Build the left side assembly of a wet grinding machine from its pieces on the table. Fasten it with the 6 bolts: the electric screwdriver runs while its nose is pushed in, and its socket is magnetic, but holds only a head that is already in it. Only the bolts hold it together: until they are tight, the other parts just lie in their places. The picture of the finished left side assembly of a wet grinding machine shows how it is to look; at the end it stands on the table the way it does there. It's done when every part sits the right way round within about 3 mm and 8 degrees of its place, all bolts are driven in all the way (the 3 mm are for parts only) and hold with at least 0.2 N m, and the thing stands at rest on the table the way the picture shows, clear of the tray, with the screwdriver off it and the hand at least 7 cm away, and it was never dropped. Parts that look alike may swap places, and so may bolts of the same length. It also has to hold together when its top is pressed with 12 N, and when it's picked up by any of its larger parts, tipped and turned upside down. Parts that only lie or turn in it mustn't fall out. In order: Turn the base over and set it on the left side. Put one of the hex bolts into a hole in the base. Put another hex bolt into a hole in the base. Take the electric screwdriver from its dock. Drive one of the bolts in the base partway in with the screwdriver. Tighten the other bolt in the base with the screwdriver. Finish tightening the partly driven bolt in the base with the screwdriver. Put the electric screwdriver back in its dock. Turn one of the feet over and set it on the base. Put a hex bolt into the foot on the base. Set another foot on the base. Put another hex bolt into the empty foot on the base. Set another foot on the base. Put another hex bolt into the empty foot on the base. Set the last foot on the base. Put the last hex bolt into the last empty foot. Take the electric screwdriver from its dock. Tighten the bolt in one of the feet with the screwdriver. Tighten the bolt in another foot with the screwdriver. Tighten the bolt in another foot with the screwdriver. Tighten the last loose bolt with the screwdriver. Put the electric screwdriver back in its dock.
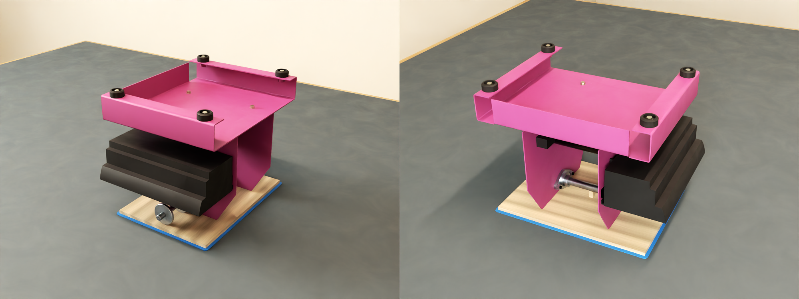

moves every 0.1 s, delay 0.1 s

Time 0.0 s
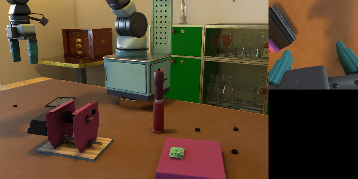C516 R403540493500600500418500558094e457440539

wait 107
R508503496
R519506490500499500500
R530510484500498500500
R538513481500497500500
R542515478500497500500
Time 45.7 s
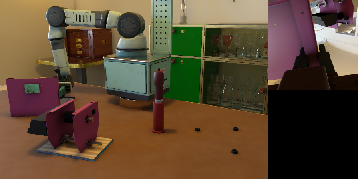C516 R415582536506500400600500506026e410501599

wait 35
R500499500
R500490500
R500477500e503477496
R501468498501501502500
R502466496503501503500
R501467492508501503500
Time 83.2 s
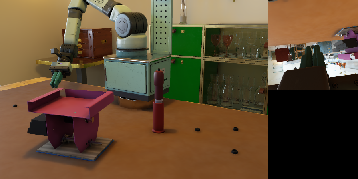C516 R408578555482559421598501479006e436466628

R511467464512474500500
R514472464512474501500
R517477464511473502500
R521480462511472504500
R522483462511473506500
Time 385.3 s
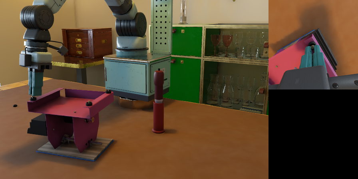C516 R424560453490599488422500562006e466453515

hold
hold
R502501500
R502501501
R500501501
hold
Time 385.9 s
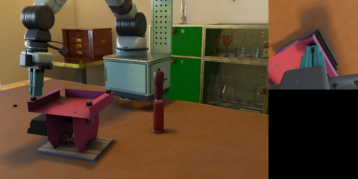C516 R424560453490599488422500562006e466453515

R499501501
hold
R499501500
R500501499
hold
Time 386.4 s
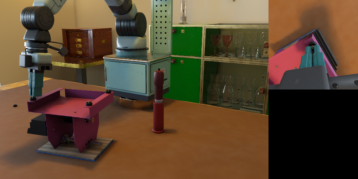C516 R424561453490599488422500562006e466454515

R500501499
R500501500
hold
hold
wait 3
R501500501
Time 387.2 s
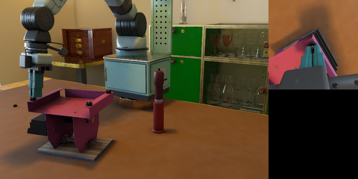C516 R424561453490599488422500562006e466454515

hold
hold
R500501500
hold
hold
hold
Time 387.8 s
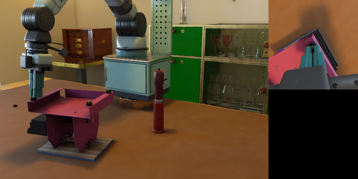C516 R424561454490599488422500562006e466454515

hold
R500500500500500500520
hold
hold
hold
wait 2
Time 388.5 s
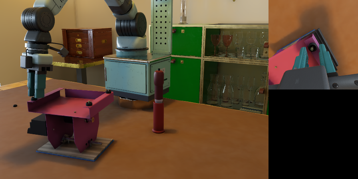C516 R424561454490599488422500562026e466454515

hold
hold
hold
hold
hold
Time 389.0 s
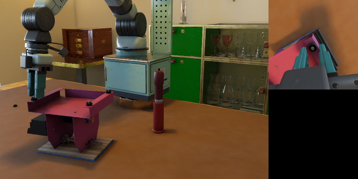C516 R424561454490599488422500562026e466454515

hold
hold
hold
hold
hold
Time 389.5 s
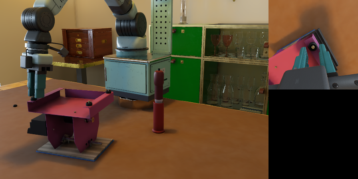C516 R424561454490599488422500562026e466454515

hold
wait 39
R500499501
R499492502
R497484505
R490490518501502500500
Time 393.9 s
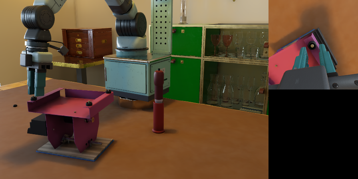C516 R424559454490599488422500562026e466453515

R481504532501503499500
R475513539501504499500
R474514539501504499538
R472514542501504499500
R474514542501504499500
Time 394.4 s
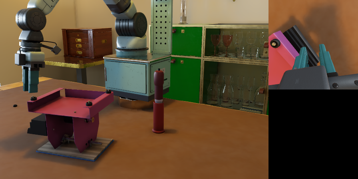C516 R412562472491599490426500567026e460450522

R476514541502504499500
R477512540502504499500
R477513542501505499500
R476514542501505499500
R474515542501504499500
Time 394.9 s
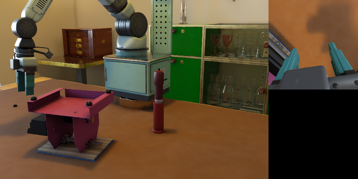C516 R399570495492599493432500573064e448451531

R474515541501504499500
R475514539501505498500
R475513540502505498500
R474513542502505499500
R475514541501505499500
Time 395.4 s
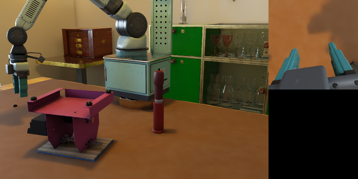C516 R384577518495600496438500579064e436456541

R475515541501505499500
R475515541501504499500
R475515542501504499500
R474514542501505499500
R473513543501505499500
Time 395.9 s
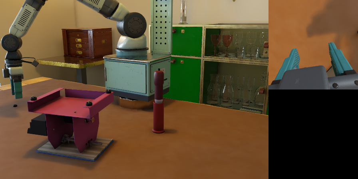C516 R370585540497600498445500584064e425464552

R474513542501504499500
R475514540501503499500
R475515540501504499500
R479516534
R485517525500502500500
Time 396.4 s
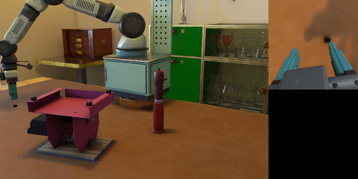C516 R357592561499600500452500587064e415476564

R491516514500502500500
R496515506
R499510502
R501505501
R501502500
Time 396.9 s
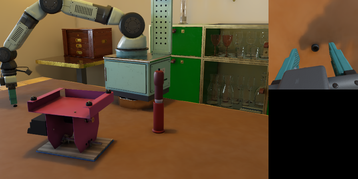C516 R353600568500600500454500589064e411485569

hold
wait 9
R500500500500500500476
R500502501
R500504502
R500505502
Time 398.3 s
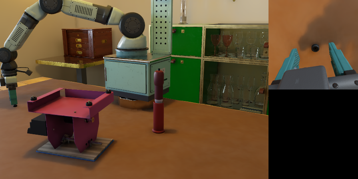C516 R353601568500600500454500589064e411485569

R500504502
R500504501
R500504501
R500504500
R501504500
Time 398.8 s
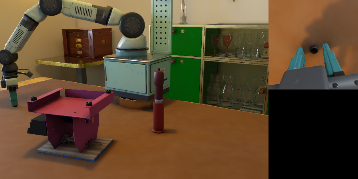C516 R353604569500600500454500589040e411487570

R501504500
R500505500
R500504500
R500503500
R500502500
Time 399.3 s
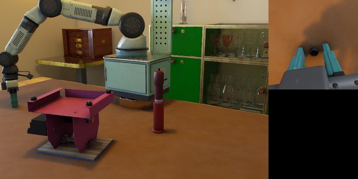C516 R353606569500600500454500589040e410489570

R500502500
R500502500
R500500500
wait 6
R500500500500500500473
hold
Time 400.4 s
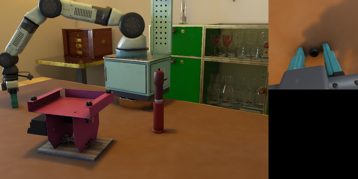C516 R353607569500600500454500589040e410489570

hold
hold
hold
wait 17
R500497499
R502487497
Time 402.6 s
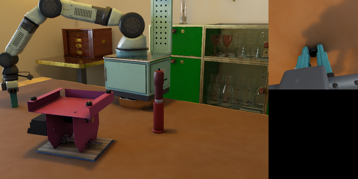C516 R353607569500600500454500589018e410489570

R507478491500501500500
R519476478
R529479468500501499500
R531481464500502499500
R530481464500502500500
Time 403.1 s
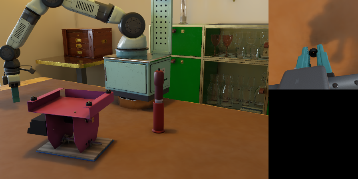C516 R361597560500600500455500589018e415477564

R530480464500502500500
R530479465500502499500
R530480464500502499500
R529481463500502500500
R529481464500502500500
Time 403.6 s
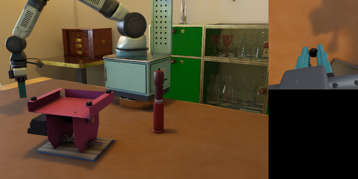C516 R376587543500600500458500591018e426462551

R530479464500502499500
R530480465500503499500
R531480466
R533480465500502500500
R534479464500502500500
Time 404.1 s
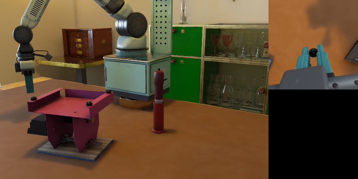C516 R393576523500600500462500593018e441451540

R534479464500502500500
R535480464500502499500
R534483464500502499500
R532484464500502500500
R531481465500502500500
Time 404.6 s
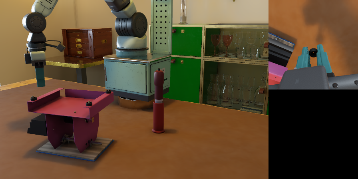C516 R414564502500600500466500594018e458444532

R532479465500502500500
R529485468500502500500
R523493473
R513504485
R505511493
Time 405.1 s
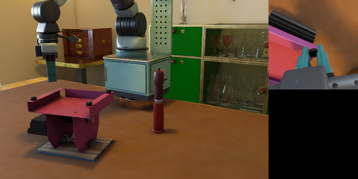C516 R429556484500600500470499595018e471441527

R502510498
hold
R500501500
hold
hold
hold
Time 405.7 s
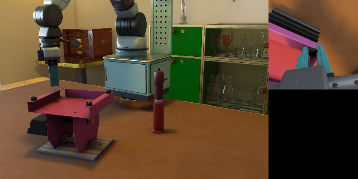C516 R431559483500600500470500595018e470443524

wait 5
R501501500
R502502501
R503503501
R503504501
R503505501
R503505501
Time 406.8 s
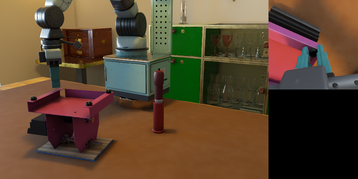C516 R432561483500600500470500595018e470443524

R503503500
R502503500
hold
R500502501
R500502501
